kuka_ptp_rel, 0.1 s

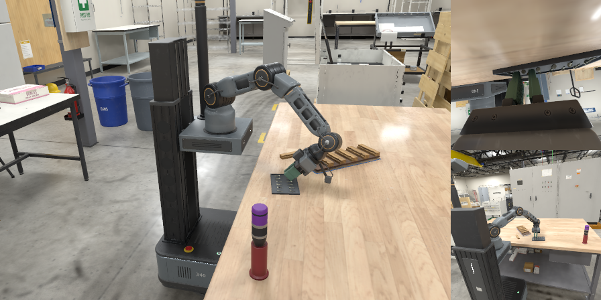R joints 33 62 69 -24 88 154, 405 -319 26, -71 -3 -71, 4 -100 0, 13. Torso joints 432. Base. Camera 471 -1516 616, -23 89 -38, 97 24 -3

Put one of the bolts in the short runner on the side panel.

PTP_REL {A1 0.01, A2 0.08, A3 -0.08, A4 -0.01, A5 -0.02, A6 0.01}
GRIP(0.0)
